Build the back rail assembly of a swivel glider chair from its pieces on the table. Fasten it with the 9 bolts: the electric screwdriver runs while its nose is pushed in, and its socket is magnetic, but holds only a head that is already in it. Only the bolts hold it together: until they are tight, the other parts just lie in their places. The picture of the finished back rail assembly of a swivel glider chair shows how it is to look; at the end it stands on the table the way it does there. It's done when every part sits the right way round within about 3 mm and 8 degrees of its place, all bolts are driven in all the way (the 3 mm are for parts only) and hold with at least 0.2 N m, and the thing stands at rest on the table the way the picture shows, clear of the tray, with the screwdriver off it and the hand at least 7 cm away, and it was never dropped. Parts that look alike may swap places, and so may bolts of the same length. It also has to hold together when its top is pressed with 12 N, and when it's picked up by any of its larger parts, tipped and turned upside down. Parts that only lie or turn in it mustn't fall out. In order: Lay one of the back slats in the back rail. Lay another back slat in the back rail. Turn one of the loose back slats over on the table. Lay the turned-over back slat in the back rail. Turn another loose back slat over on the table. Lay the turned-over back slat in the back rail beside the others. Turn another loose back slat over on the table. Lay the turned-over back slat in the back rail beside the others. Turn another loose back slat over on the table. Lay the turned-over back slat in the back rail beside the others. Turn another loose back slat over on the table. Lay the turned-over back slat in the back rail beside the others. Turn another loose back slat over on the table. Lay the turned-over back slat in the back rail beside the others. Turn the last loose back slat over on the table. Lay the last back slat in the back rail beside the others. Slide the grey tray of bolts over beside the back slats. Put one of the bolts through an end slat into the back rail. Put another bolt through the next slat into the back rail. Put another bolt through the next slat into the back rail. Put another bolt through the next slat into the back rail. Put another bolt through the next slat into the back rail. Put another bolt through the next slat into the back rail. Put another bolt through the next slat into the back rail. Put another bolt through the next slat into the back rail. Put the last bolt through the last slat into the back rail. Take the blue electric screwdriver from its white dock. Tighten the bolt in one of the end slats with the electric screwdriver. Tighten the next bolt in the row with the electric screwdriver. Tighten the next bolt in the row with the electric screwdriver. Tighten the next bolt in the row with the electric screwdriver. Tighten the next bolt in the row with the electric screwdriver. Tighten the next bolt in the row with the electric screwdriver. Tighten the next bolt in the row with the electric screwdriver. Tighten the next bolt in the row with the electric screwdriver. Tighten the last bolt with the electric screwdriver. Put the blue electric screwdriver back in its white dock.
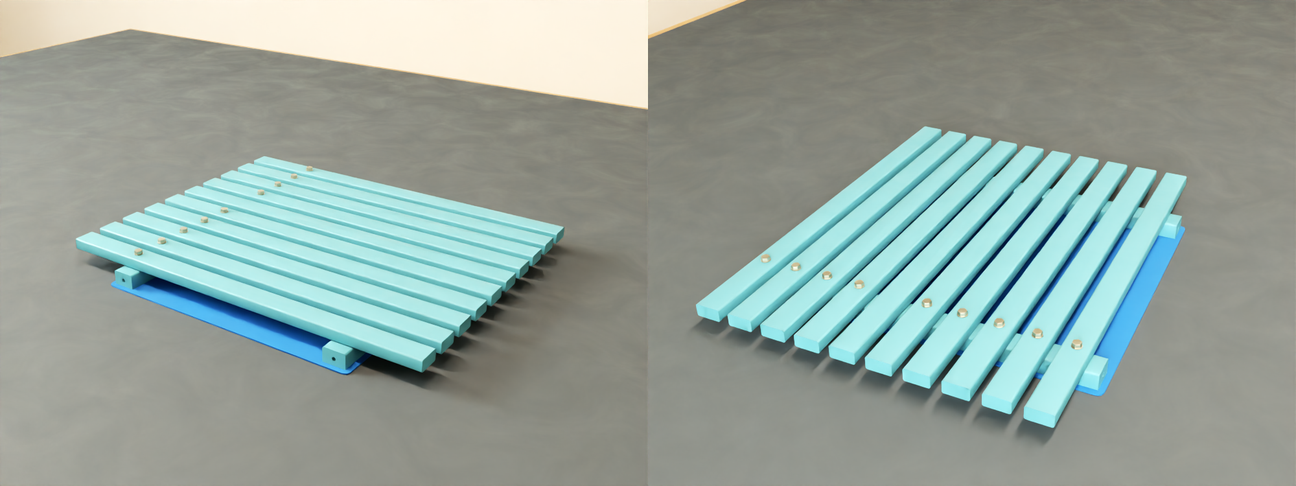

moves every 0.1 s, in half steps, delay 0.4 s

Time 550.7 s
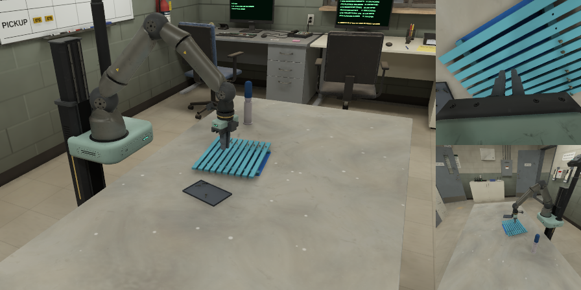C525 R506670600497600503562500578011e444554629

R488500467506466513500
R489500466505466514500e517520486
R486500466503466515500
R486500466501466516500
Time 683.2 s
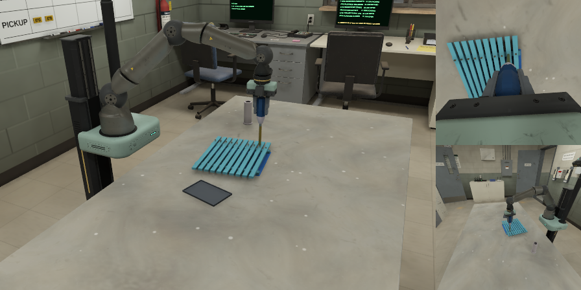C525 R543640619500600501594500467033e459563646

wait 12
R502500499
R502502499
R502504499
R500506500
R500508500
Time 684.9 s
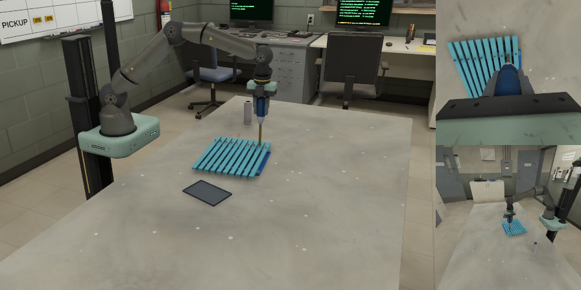C525 R543640619500600501594500467033e459563646

R500510500
R500512500
hold
hold
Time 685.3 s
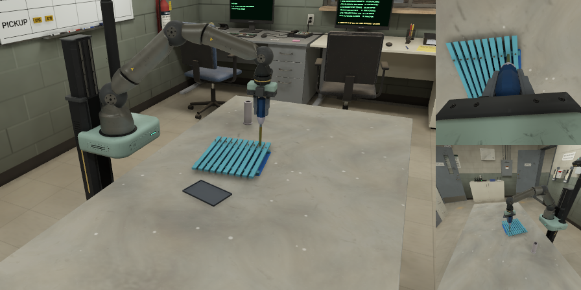C525 R544641619500600501594500467033e460563646

R502504499
R500498500
hold
hold
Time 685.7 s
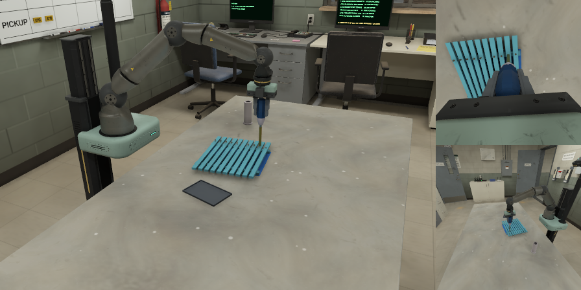C525 R543642619499600501594501467032e460564646

hold
hold
hold
hold
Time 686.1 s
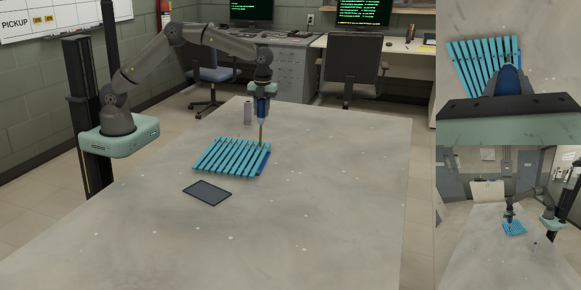C525 R544642619500600501594500467033e460564646

hold
hold
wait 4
R500504500
R500506500
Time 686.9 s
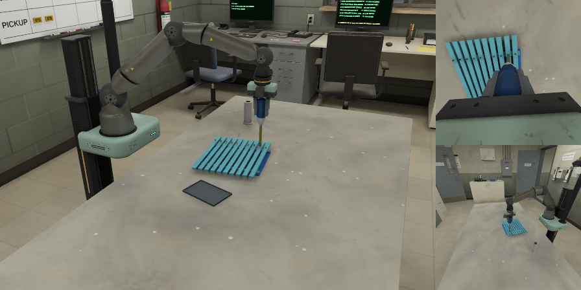C525 R544642619500600500594500467033e460564646

R500508500
R501510502
hold
R500510500
hold
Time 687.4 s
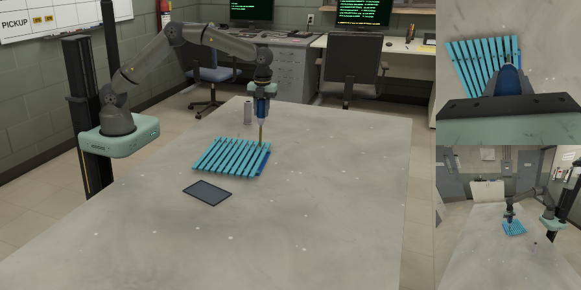C525 R544642619500600500594500467033e460564646

R500510500
hold
R501512502
hold
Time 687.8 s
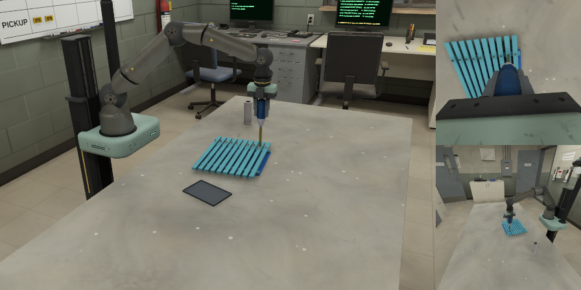C525 R544643619500600500594500467033e460564646

hold
hold
R500512500
hold
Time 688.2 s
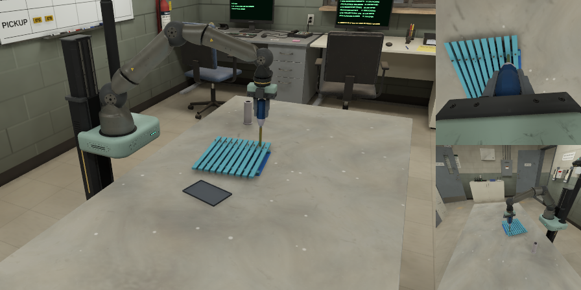C525 R544643619500600500594500467033e460564646

hold
hold
hold
R500512500
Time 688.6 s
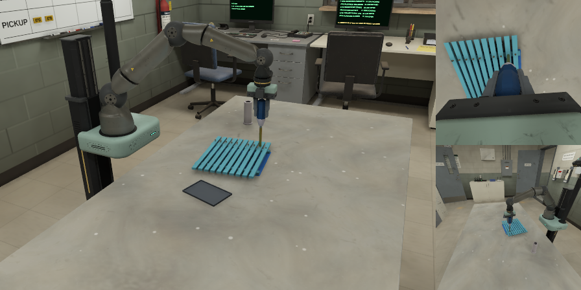C525 R544643619500600500594500467033e460564646

hold
hold
hold
R501512502
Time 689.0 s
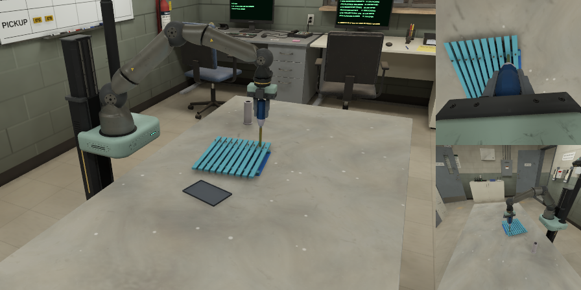C525 R544643619500600500594500467033e460564646

hold
hold
R500512500
hold
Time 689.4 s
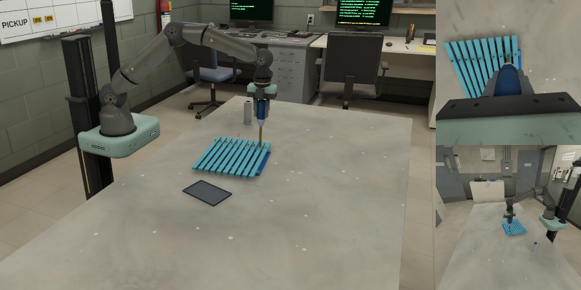C525 R544643619500600500594500467033e460564646

hold
hold
hold
hold
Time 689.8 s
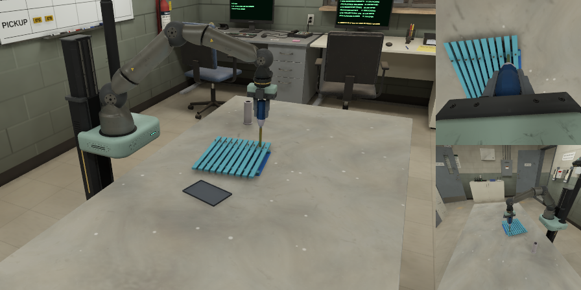C525 R544643619500600500594500467033e460564646

R501512502
hold
hold
hold
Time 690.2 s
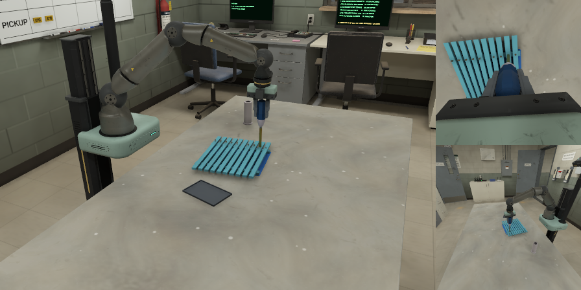C525 R544643619500600500594500467033e460564646

R500512500
hold
hold
hold
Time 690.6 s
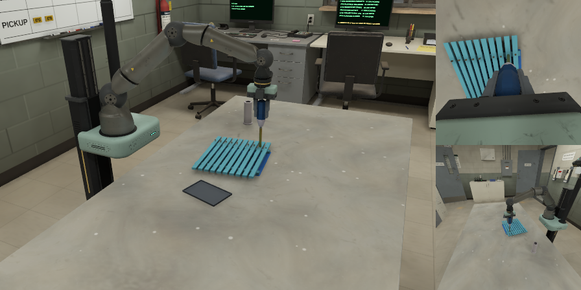C525 R544644619500600500594500467033e460564646

R500514500
hold
hold
hold
